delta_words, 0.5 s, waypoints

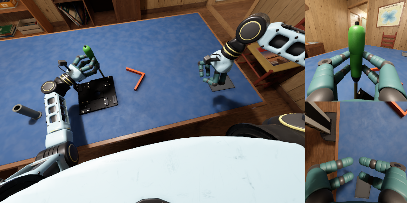R 224 418 312, -25 97 -8, -33 0 95, 9, tips 19 -13 109, 19 13 109, -19 13 109, -19 -13 109. L -304 442 451, 62 -3 78, 79 0 -62, 22, tips 19 20 130, 19 -19 130, -19 -19 130, -19 19 131. Base. Camera 1369, 0 90 44, 100 0 0

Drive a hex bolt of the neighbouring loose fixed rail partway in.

R away 1 tipaway 0 close 1t500500500i500499500m500500500r500500500 L down 8 away 1 tipaway 0 close 15t499473487i499540473m499540475r499458472 B500500500
